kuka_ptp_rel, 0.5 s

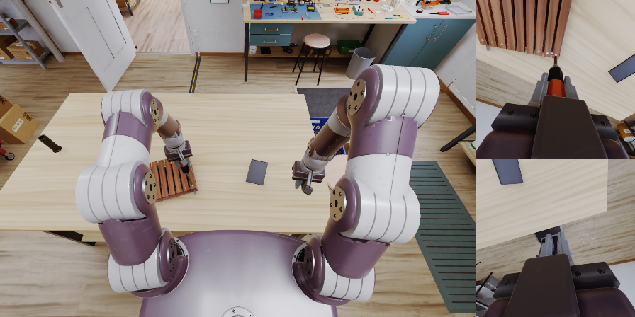R joints 7 24 16 126 1 14 -2, 351 -221 1054, -1 1 -100, -11 -99 -1, 12. L joints 8 31 41 79 0 29 12, 462 244 998, -2 0 -100, 34 -94 -1, 31. Torso joints 867. Base. Camera 14 2 1731, 55 1 -83, 2 -100 0

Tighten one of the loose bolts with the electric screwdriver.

R: PTP_REL {A1 0.03, A2 -0.03, A3 0.01, A4 0.04, A5 0.03, A6 -0.03, A7 -0.06}
L: PTP_REL {A1 -0.07, A2 -0.28, A3 -0.03, A4 0.18, A5 -0.01, A6 0.12, A7 0.07}
L: GRIP(0.0)
